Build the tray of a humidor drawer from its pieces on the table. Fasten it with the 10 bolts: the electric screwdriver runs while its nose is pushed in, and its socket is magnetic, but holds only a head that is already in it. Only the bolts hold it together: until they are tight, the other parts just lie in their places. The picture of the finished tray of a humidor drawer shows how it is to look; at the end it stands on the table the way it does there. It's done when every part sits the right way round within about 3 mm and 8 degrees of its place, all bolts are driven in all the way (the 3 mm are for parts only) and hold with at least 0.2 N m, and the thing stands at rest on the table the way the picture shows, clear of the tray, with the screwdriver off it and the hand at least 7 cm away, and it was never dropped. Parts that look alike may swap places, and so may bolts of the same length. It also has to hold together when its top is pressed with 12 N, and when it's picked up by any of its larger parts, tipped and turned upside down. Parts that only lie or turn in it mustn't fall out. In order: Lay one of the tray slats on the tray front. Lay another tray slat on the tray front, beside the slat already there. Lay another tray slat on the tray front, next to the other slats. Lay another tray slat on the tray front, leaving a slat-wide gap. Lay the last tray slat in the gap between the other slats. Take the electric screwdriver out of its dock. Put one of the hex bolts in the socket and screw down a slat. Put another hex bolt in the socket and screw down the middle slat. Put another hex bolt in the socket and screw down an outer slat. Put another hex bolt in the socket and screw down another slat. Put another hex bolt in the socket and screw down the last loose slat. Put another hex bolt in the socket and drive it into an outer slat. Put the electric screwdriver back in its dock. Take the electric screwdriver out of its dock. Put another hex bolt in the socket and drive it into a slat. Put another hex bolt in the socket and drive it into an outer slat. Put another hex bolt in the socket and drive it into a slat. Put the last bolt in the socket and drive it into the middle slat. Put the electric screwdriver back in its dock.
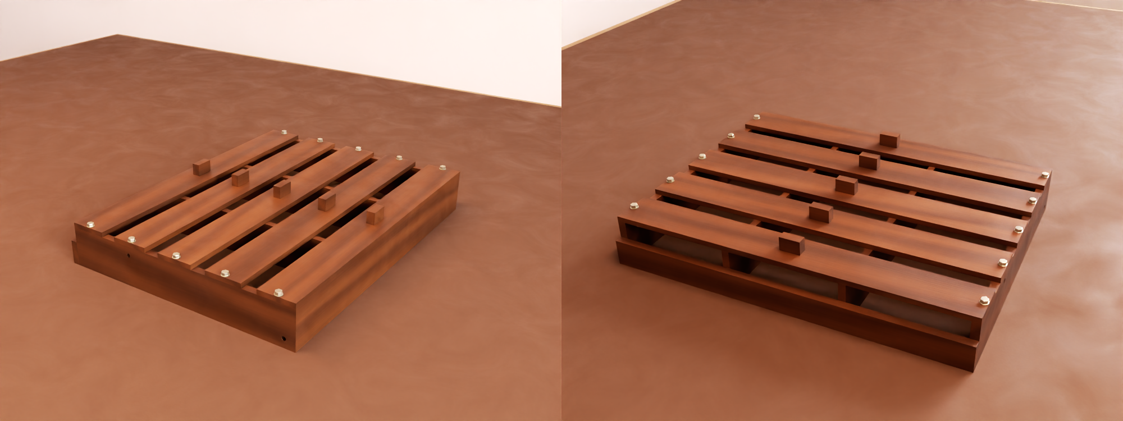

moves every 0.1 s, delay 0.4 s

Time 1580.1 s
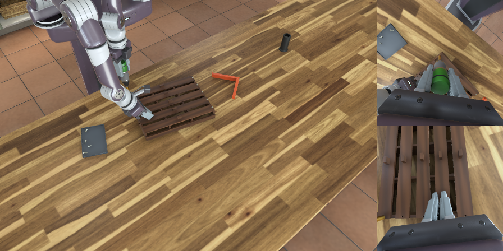C551 R462741463546585526551499414008e420627465 L436709492500600500549500587034e441586515

hold
hold
hold
hold
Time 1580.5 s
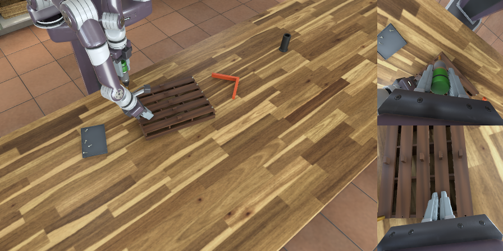C551 R462741463546585526551499414008e420627465 L436709492500600500549500587034e441586515

hold
hold
hold
hold
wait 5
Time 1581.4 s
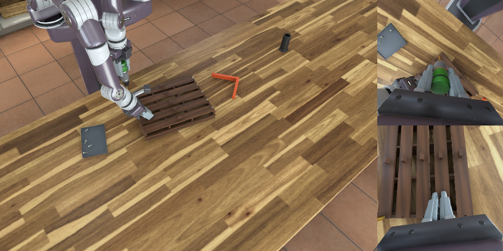C551 R462741463546585526551499414008e420627465 L436709492500600500549500587034e441586515

hold
hold
hold
hold
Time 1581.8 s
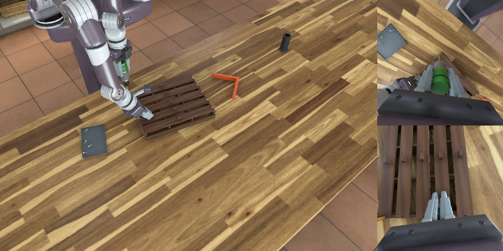C551 R462741463546585526551499414008e420627465 L436709492500600500549500587034e441586515

hold
hold
hold
hold
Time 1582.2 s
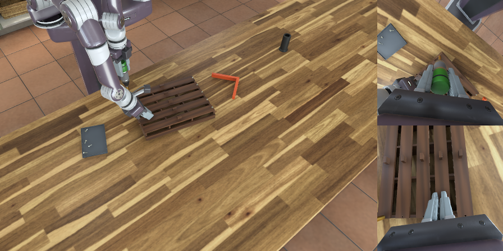C551 R462741463546585526551499414008e420627465 L436709492500600500549500587034e441586515

hold
hold
hold
hold
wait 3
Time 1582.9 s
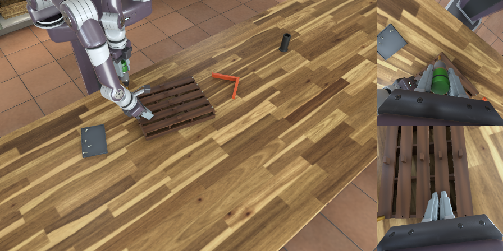C551 R462741463546585526551499414008e420627465 L436709492500600500549500587034e441586515

hold
hold
hold
hold
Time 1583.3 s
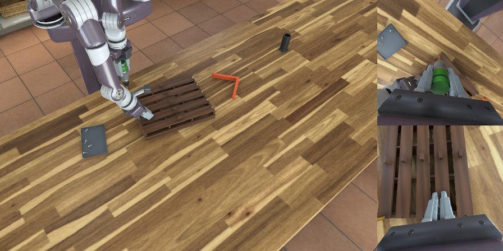C551 R462741463546585526551499414008e420627465 L436709492500600500549500587034e441586515

hold
hold
hold
hold
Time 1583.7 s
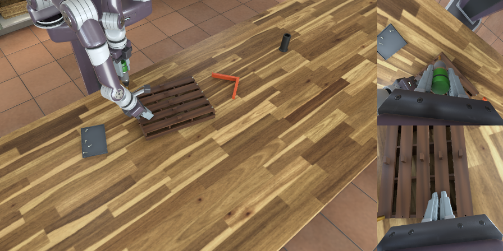C551 R462741463546585526551499414008e420627465 L436709492500600500549500587033e441586515

hold
hold
hold
hold
